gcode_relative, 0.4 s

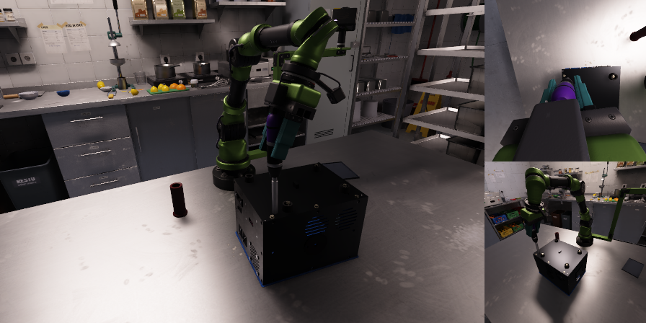R 472 -114 325, 2 -39 -92, -100 0 -2, 35. Camera 886 -369 524, -83 38 -42, 43 90 -3

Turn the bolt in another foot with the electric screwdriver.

G91 G1 X0.0 Y-0.3 Z-0.4 A0.0 B0.0 C0.0 S0.2
